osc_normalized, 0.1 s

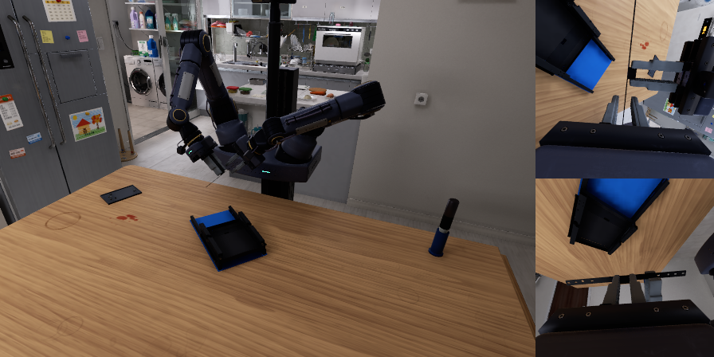R 449 -6 248, 0 70 -72, -100 1 0, 17. L 398 13 243, 0 -71 -70, 0 -70 71, 21. Base. Camera 1300 501 723, -83 -32 -46, -37 93 3

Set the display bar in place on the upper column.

[0.000, 0.000, 0.000, 0.000, 0.000, 0.000, 0.99, 0.003, 0.021, 0.021, 0.000, 0.000, 0.000, 0.62, 0.000, 0.000, 0.000]
